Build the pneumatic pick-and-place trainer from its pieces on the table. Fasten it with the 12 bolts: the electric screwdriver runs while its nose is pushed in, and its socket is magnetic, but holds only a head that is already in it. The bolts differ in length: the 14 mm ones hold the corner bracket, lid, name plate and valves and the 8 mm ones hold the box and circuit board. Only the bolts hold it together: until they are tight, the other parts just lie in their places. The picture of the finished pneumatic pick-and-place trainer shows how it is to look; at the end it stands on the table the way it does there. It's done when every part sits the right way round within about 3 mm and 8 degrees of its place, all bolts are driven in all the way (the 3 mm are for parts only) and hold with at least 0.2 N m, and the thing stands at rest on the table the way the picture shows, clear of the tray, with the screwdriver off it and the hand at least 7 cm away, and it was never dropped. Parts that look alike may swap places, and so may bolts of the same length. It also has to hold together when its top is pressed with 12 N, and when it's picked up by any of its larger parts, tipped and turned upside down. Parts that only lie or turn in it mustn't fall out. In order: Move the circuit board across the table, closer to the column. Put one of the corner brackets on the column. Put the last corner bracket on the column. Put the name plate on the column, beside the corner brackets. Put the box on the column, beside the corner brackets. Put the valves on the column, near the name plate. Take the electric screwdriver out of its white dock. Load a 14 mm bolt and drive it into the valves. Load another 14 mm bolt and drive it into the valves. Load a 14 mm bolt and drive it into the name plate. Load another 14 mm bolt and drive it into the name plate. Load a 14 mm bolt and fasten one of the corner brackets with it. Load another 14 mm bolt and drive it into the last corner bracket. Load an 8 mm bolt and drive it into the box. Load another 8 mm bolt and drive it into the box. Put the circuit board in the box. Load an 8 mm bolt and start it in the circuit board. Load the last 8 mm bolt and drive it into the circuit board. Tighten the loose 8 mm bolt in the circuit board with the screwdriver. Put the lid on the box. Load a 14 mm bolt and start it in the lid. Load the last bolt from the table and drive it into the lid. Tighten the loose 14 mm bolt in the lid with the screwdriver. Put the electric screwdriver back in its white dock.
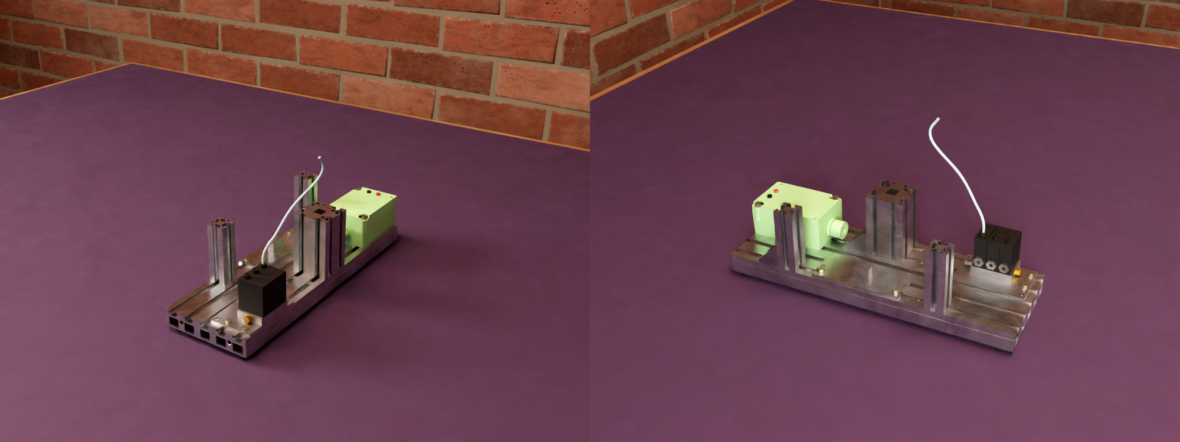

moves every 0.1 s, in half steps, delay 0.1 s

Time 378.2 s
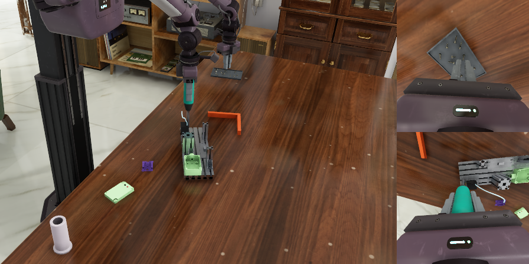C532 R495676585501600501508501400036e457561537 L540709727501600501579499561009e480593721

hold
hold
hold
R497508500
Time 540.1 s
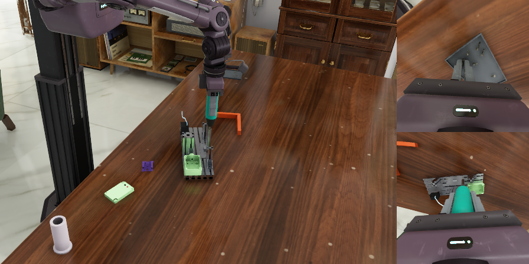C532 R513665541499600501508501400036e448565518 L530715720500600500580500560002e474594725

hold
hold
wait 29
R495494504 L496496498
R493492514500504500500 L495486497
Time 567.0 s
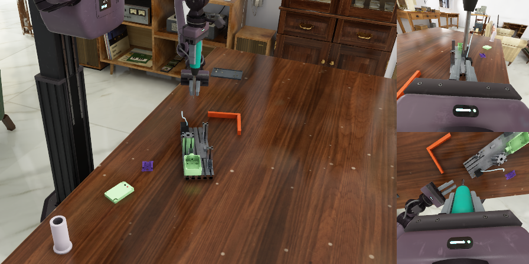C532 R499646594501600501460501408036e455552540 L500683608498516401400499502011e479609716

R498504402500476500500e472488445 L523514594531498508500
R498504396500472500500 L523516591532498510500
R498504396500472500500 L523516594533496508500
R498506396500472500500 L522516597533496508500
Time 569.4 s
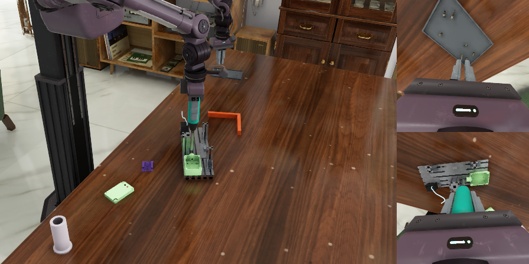C532 R499670543500600501508501400036e441563511 L532707734499600499410499456008e474588727

L497512500
L497502497
hold
hold
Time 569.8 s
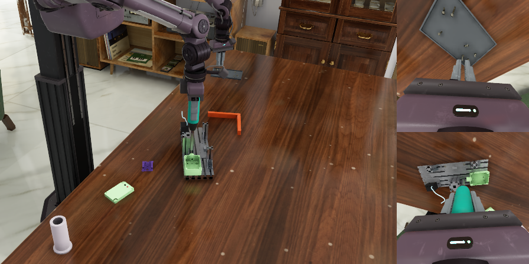C532 R499670543500600501508501400036e441563510 L532710734500600499410499456008e475590726

hold
hold
hold
hold
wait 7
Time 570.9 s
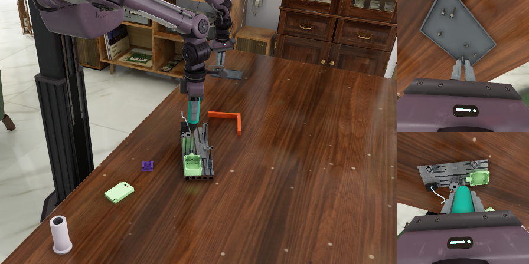C532 R499670543500600501508501400036e441563511 L532710734500600499410499456008e475590726

hold
hold
hold
hold
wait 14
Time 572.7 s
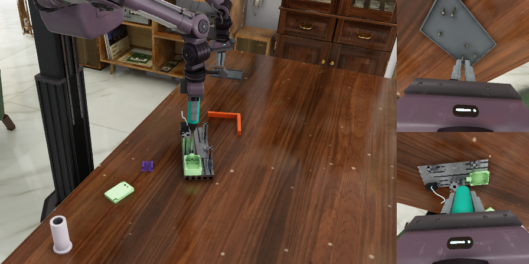C532 R499670543500600501508501400036e441563511 L532710734500600499410499456008e475590726

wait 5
R497502500
R497506500
R494506500
R494504500
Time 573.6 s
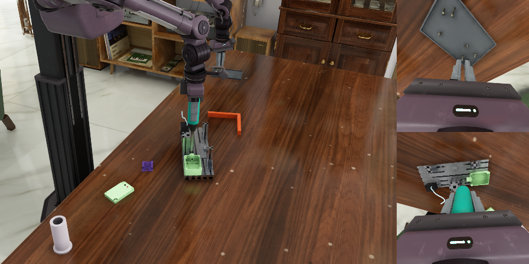C532 R499671543500600501508501400036e442564511 L532710734500600499410499456008e475590726

R497502500
R497502500
R497502500
R497502500
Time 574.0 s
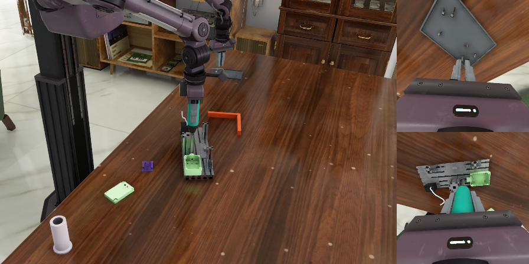C532 R498673543500600501508501400036e442565511 L532710734500600499410499456008e475590726

hold
hold
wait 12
R499498498
R500500500
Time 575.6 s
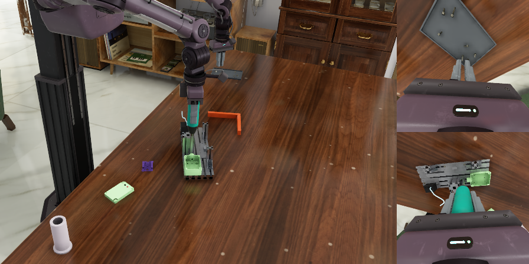C532 R499674543500600501508501400036e442565511 L532710734500600499410499456008e475590726

R498502501
R497502500
R497502500
hold
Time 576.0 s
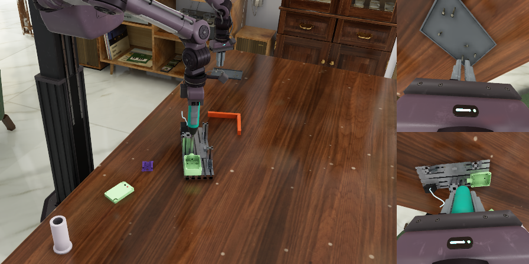C532 R499674543499600501508501400036e443566511 L532710734500600499410499456008e475590726

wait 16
R497502500
R496502501
hold
hold
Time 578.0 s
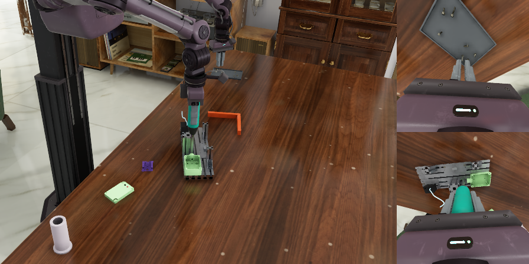C532 R499675543500600500508500400036e443566511 L532710734500600499410499456008e475590726

R496502498
hold
R494502500
hold
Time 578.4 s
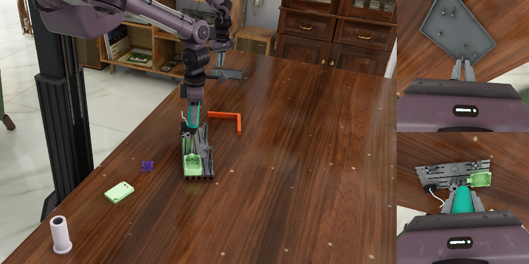C532 R499675543500600501508501400036e443566511 L532710734500600499410499456008e475590726

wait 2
R494502500
hold
R492500499
hold
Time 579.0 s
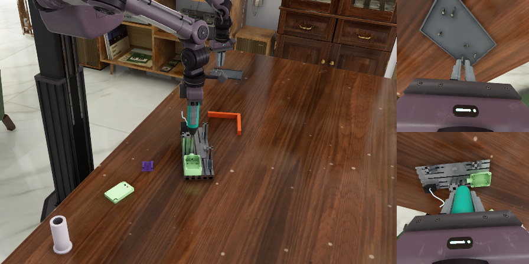C532 R498675543500600500508500400036e442566511 L532710734500600499410499456008e475590726

hold
hold
hold
hold
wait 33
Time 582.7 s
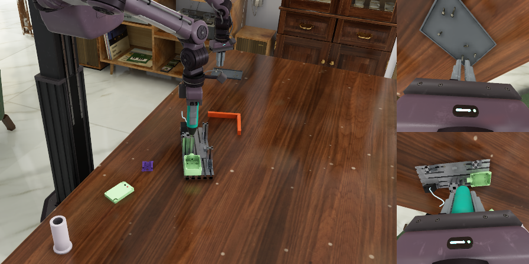C532 R498675543500600500508500400036e442566510 L532710734500600499410499456008e475590726

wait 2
R497502500
R499502498
R500504497
hold
R499504498
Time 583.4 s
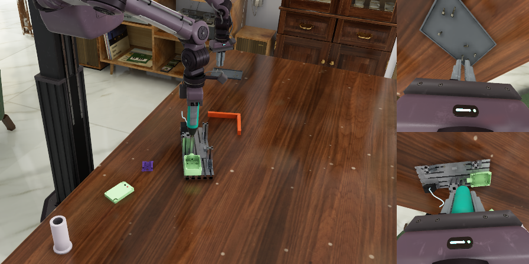C532 R498675543500600501508501400036e442566511 L532710734500600499410499456008e475590726

R497504500
R497506500
hold
R499506498
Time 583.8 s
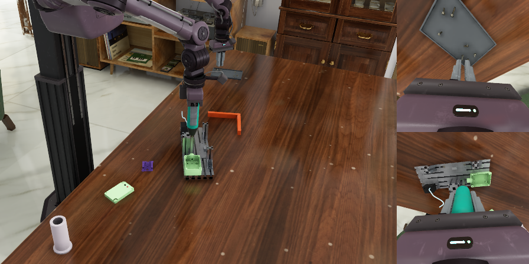C532 R498675543500600500508500400036e443566511 L532710734500600499410499456008e475590726

hold
R499506498
R497506500
R497506500
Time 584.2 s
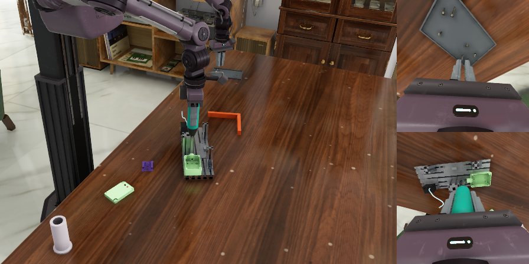C532 R499676543499600501508501400036e443567511 L532710734500600499410499456008e475590726

R497508500
hold
hold
hold
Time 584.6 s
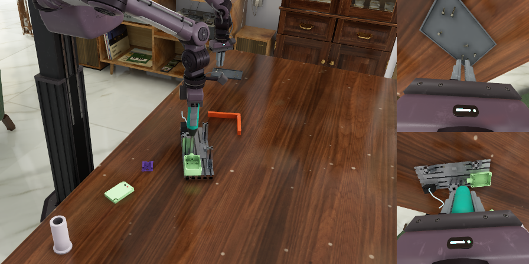C532 R498676543500600500508500400036e443567511 L532710734500600499410499456008e475590726

R497508500
hold
R497508500
hold
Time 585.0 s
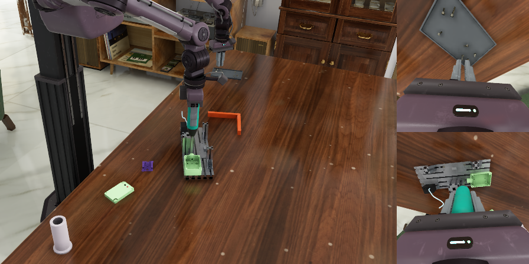C532 R498676543500600500508500400036e443567511 L532710734500600499410499456008e475590726

hold
R499508498
hold
hold
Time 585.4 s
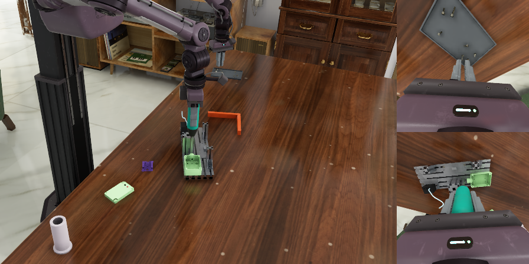C532 R499676543499600500508500400036e443567511 L532710734500600499410499456008e475590726

hold
hold
hold
hold
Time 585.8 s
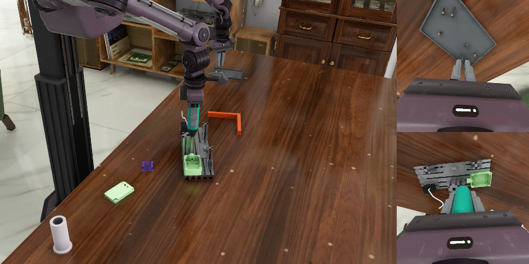C532 R499676543499600500508500400036e443567511 L532710734500600499410499456008e475590726

hold
L497498500500500500504
R499508498 L500500494
L505502488
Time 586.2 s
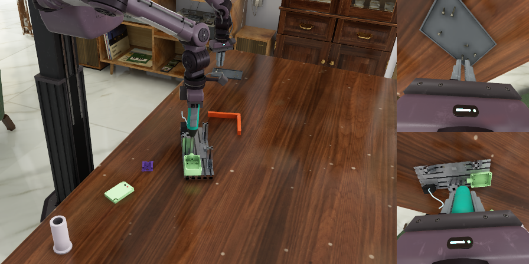C532 R499676543499600500508500400036e443567511 L532710735500600499410499456008e475590726

R499510498 L507506484
L508514482501498502500
L507518486
R496510498 L502514493
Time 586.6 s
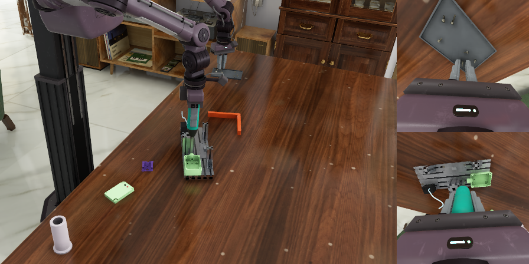C532 R499677543499600500508500400036e443567512 L534713731499600499410499456012e478591723

L497510497
L497506497
R497508500
L499498498
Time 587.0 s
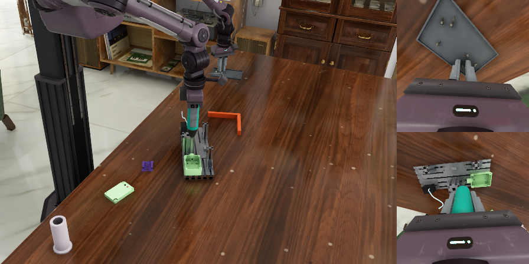C532 R498677543500600500508501400036e443567511 L534715731499600499410499455012e479593722

R497508500 L497498500502500499495
L497498500
hold
R499508498
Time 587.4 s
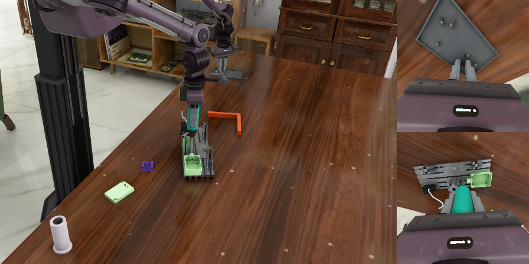C532 R498677543500600500508500400036e443567511 L534715731499600500410499455007e479593722

hold
hold
R497508500
hold
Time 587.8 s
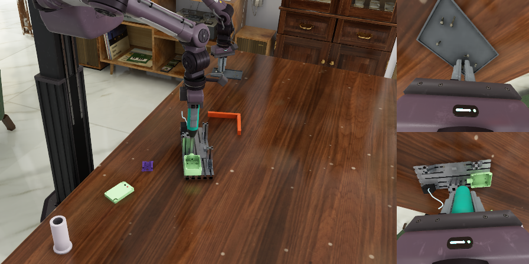C532 R499677543499600500509500400036e443567511 L534715731499600500410499455006e479593722

R497508500502502499500
hold
L499496498
L502490496
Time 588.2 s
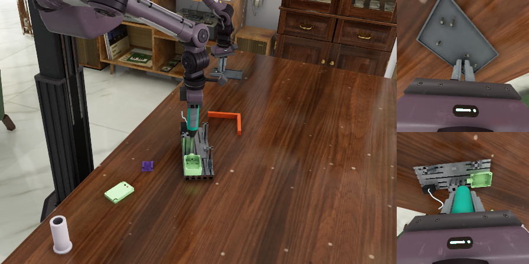C532 R498677543500600500508500400036e443567511 L534715731499600500410499455006e479593722

L506484492
L515484487
L524490485
R499508498 L528496481
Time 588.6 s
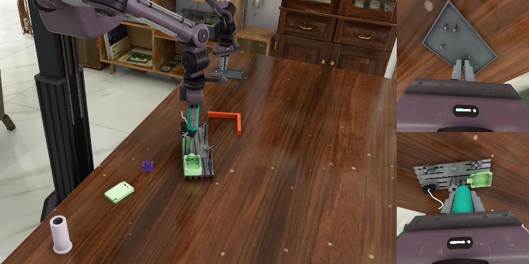C532 R498677543500600500508500400036e443567511 L537713729500600500410499455006e480592721

L528500481
L520504486
L509508489
L502508493
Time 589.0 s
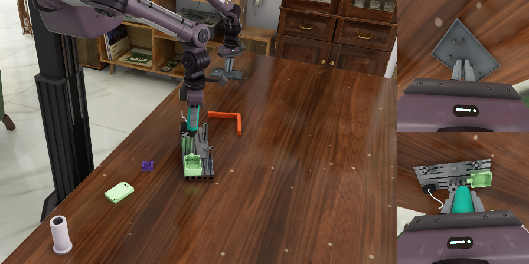C532 R499677543499600501508501400036e443567511 L542713726499600500410499455006e484595716

L500506497
L499504498
L499500498500500500505
hold
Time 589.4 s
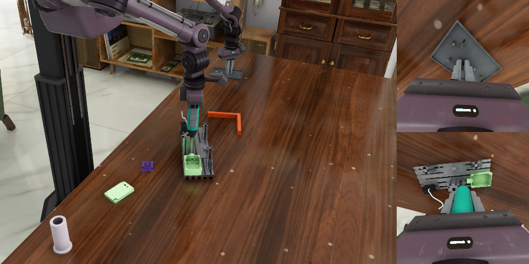C532 R498677543500600501508501400036e443567511 L543715725499600500410499455006e485596715

hold
hold
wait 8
L497496500
L499490498
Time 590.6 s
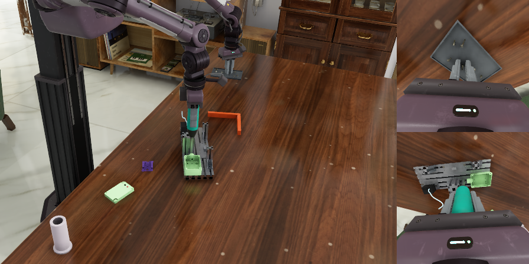C532 R498677543500600501508501400036e443567511 L543715725499600500410499455011e485596715

L497482500
L492476509
L489474518499500498503
L489480518
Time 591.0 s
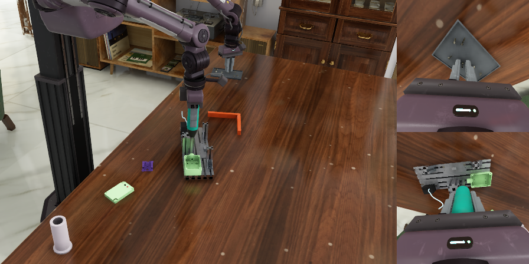C532 R498677543500600501508501400036e443567511 L542712726499600500410499456011e484594717

L491488511
L494494505
L497498500502500499494
hold
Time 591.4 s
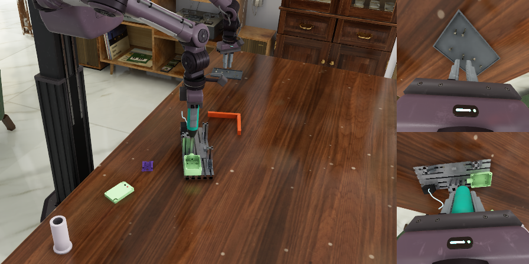C532 R498677543500600500508500400036e443567511 L541709730500600499410500455014e481592720

L499498498500500500500
L497496500500500500504
hold
L499498498
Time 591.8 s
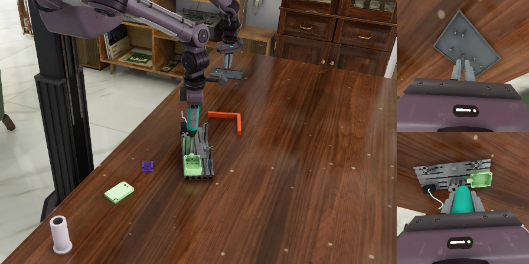C532 R498677543500600501508501400036e443567511 L541709730500600499410500455007e481592720

hold
hold
hold
hold
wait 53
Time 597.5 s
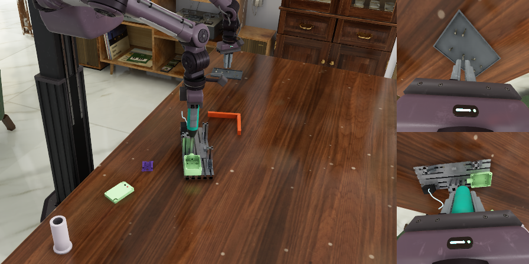C532 R498677543500600501508501400036e443567511 L541709730500600500410500455008e481592720

hold
hold
hold
hold
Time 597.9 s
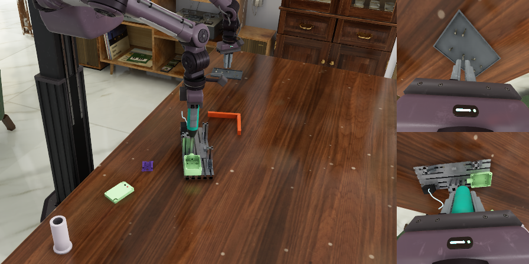C532 R498677543500600501508501400036e443567511 L541709730500600500410500455008e481592720

R497504500 L497504497500502500500
R497496500 L497512497500506500500
R499486498 L496518498501508502500
R497478500 L496518498501506502500
R497466500 L497512500500504500500
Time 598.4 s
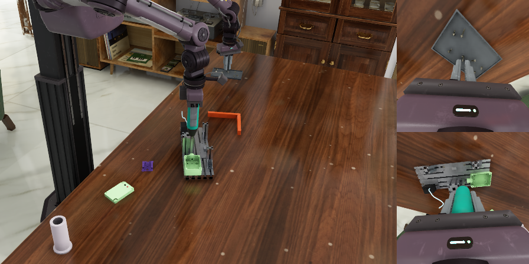C532 R498676543500600501508501400036e443567511 L541712729500600500409500459008e482594718

R499452498 L496506501499502498503
R499438498e494466505 L496502501499500498503
R500424500 L497500500500500500503
R500424500 L499498498500500500503
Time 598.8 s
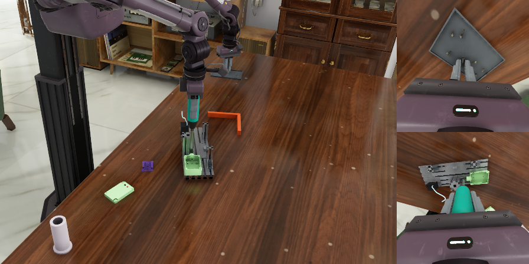C532 R498667543500600501508501400036e440561510 L541715729500600499408499460008e483595717

R499438498 L497498497500500500496
R499454498
R497470500
R494484500 L497498497
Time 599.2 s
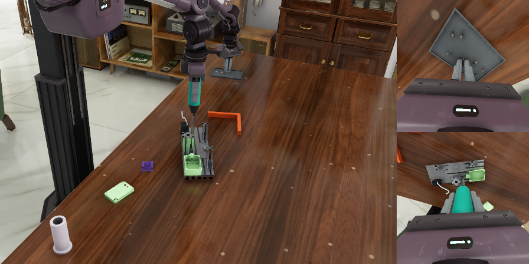C532 R499653543500600501508501400036e437555510 L541715729499600499408499460005e483596717

L500498494
L499498493
hold
R497496500 L497498500
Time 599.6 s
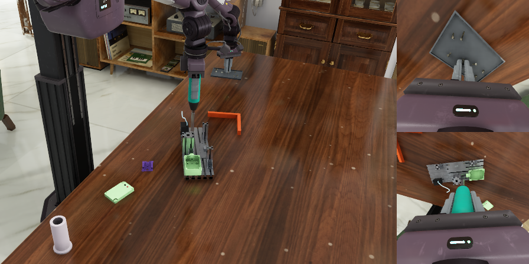C532 R499651543500600501508501400036e436554510 L541715728499600499408499460005e484596716

R497496500 L496500501
hold
hold
L497500500500500500495
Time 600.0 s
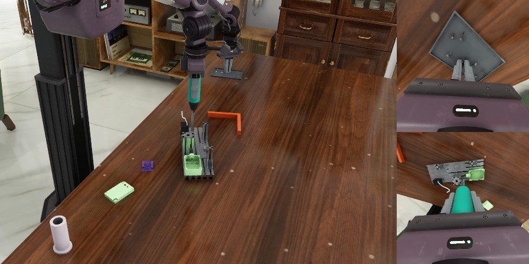C532 R499651543500600501508501400036e437554510 L541715729499600499408499460005e484596716

hold
hold
hold
hold
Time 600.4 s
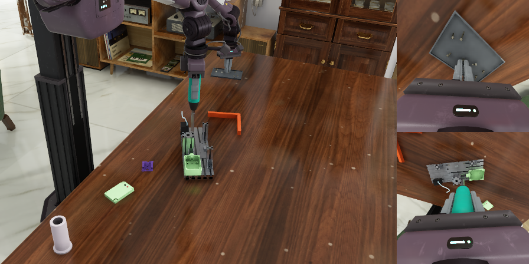C532 R499651543500600501508501400036e437554510 L541715729499600499408499460002e484596716

hold
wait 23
L496498498
R498496510500502500500 L496488498
R497494524500506500500 L495478497
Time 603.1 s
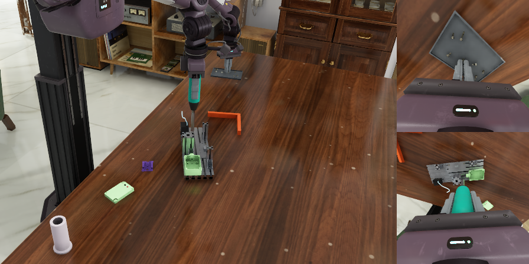C532 R499651543500600501508501400036e437554510 L541715728499600499408499460002e484596716

R495492549500514500500 L490470479494502500500
R494490573500520500500 L486468456486504499500
R496488588499524498500e538498541 L477472430477506498500
R495486596499526498500 L466478408470508499500
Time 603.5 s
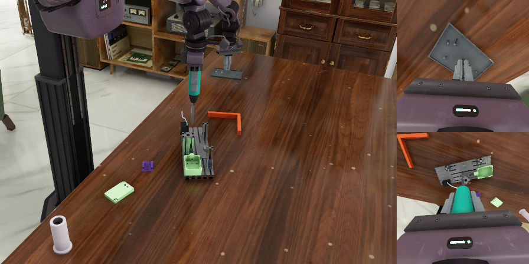C532 R499650556500600501496501400036e441554514 L539709722500600492407497463002e481592721

R495484599500528500500 L464478397466510500500
R497484598503528500500 L464478394465510499500
R498484596502528499500e535486568 L464480394463510497500
R497488595500526500500 L460484392463510497500
